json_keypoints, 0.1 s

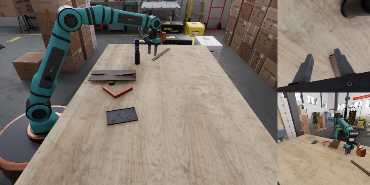R 866 294 80, 0 0 -100, -69 72 0, 46. Base. Camera 601 -898 572, 10 81 -58, 99 -14 -1
{"arm": {"points": [865.9, 294.0, 200.4, 889.3, 270.4, 80.5, 843.7, 317.8, 80.4]}, "base": [0.0, 0.0, 0.000]}

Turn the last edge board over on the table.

{"arm": {"points": [880.5, 333.1, 171.4, 906.1, 311.7, 51.5, 857.3, 355.8, 51.3]}, "base": [0.2, -0.1, 0.000]}
